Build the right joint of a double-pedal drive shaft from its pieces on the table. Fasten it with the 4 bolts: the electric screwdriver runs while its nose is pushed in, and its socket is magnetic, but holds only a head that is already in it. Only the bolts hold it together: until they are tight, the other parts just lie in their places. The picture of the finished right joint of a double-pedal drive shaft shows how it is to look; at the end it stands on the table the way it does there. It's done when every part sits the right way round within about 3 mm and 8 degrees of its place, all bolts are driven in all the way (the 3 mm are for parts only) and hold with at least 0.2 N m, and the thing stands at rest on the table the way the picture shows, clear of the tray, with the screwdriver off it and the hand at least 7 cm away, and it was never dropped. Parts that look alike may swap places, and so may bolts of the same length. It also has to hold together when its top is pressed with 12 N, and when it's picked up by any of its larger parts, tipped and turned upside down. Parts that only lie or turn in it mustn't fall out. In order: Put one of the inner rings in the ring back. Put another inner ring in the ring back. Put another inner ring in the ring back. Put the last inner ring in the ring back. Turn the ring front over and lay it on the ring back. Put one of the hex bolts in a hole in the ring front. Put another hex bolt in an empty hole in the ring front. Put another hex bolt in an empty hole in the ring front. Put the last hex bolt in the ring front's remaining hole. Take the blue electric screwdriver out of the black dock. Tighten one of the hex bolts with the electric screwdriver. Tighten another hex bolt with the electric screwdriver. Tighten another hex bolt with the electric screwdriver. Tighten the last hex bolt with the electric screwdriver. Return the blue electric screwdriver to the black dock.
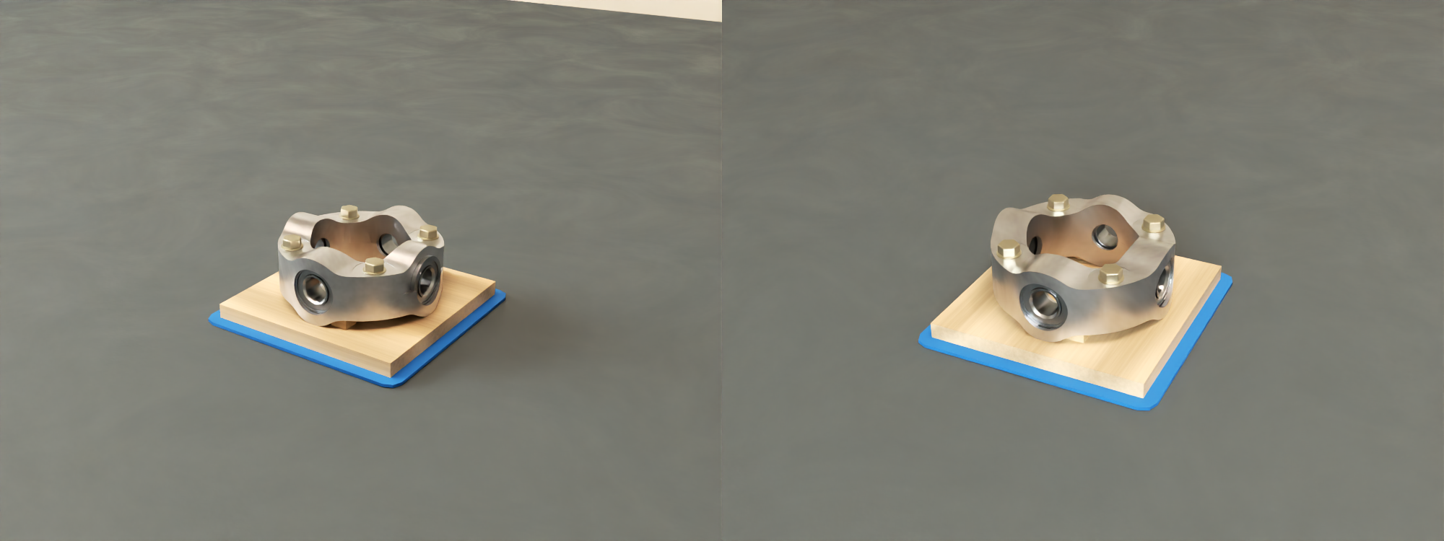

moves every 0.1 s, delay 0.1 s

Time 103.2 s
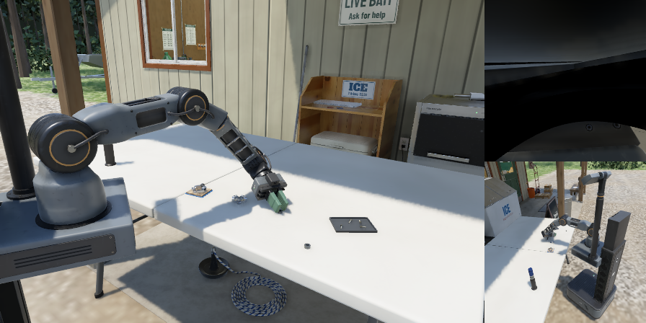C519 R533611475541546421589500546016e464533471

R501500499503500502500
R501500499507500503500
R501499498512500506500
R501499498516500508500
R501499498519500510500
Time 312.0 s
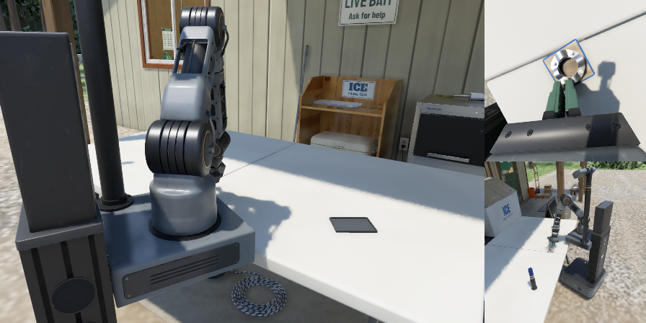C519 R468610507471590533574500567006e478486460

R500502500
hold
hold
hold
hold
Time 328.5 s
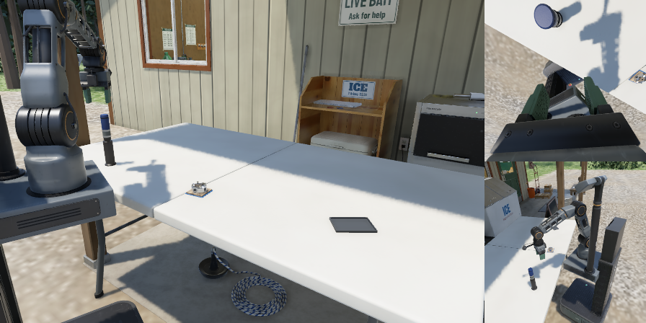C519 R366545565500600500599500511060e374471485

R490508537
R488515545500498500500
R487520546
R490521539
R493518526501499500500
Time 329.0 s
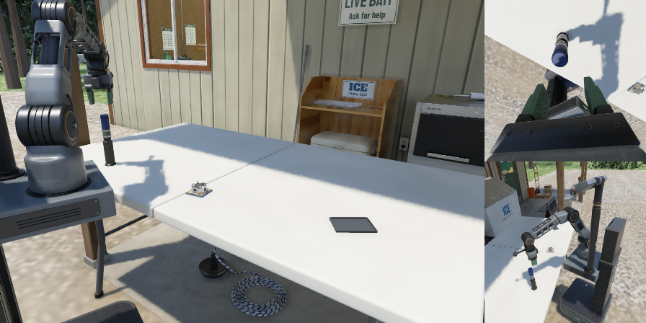C519 R360552585500600499599500513060e370482505

R497513514
R499508506
R500504503
hold
hold
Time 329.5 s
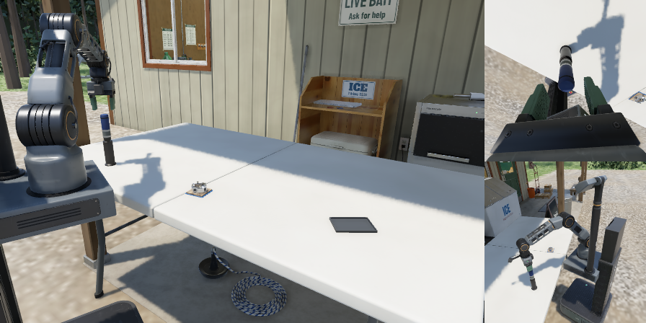C519 R359557590500600500599500514060e370485509

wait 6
R500500499500500500488
R501501498
R501502496
R501507495
R501513494
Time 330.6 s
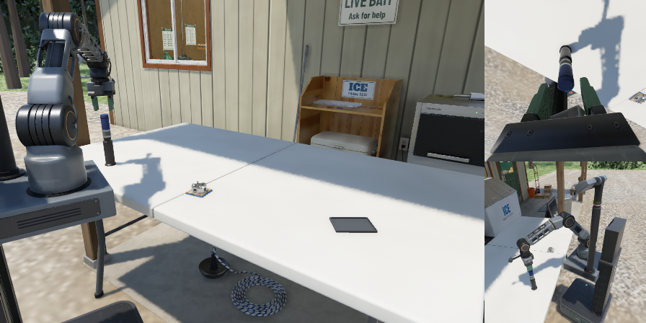C519 R359558589500600500599500514048e370485508

R501518496
R501519498
R501521499
R501521500
R500519500
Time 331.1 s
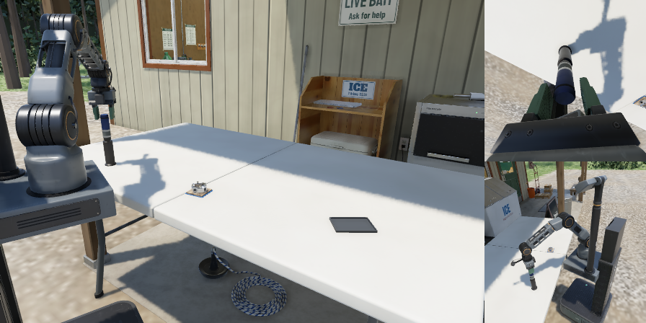C519 R359567588500600500599500514048e370486509

R500517500
R500513499
R500508499
hold
hold
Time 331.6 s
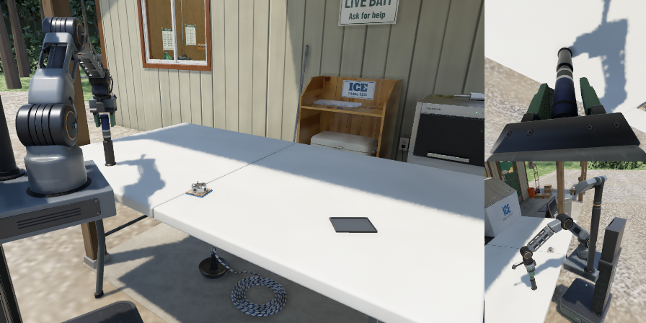C519 R359574588500600500599500514048e369488512

R500500500500500500460
R500500500500500500460
R500500500500500500460
R500500500500500500460
R500500500500500500465
hold
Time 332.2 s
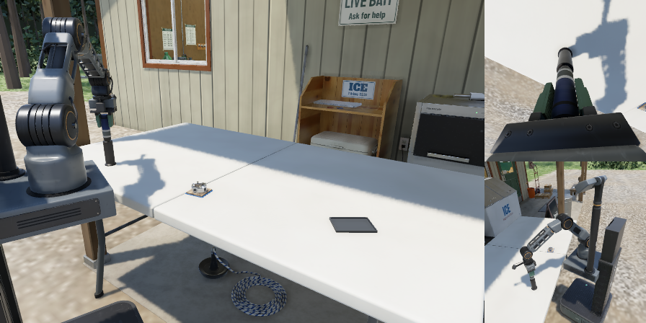C519 R359574588500600500599500514033e369488512

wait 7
R500499500
R500497500
R500491500
R500481500
R501469500
R501457500
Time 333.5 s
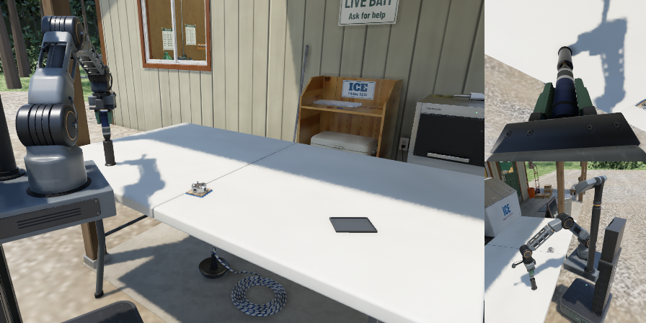C519 R359568588500600500599500514033e370486510

R502449500
R502445499500501500500
R510454494500504500500
R526471484500508500500
R541488475500512500500
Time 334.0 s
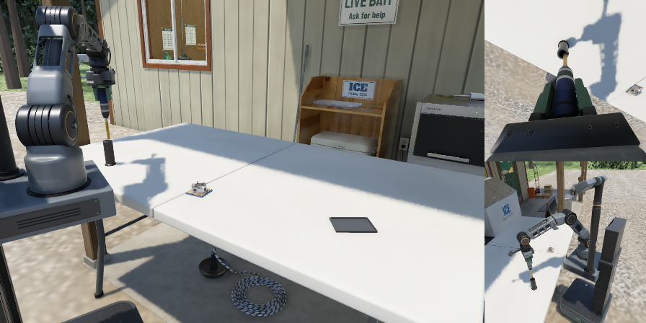C519 R364545585500600500600500508033e372479502

R546496472500514500500
R545498472500514500500
R545499471499514500500
R545501471499514500500
R546502471500514500500
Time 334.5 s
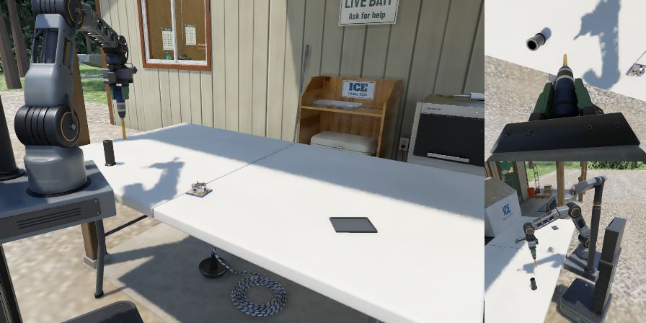C519 R388544570499600500599501483033e380472489

R546503471500514500500
R546504471500514500500
R545506472499514499500
R545506472499514499500
R546506472500514500500
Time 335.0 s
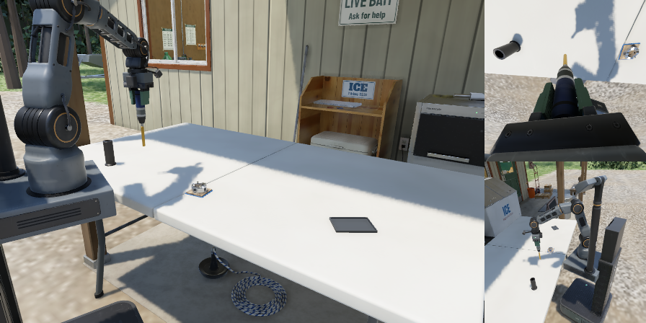C519 R411547555499600500591500459033e384470480

R546507471500514500500
R547508471500514499500
R546509472500514499500
R545509472500514500500
R545510471499514500500
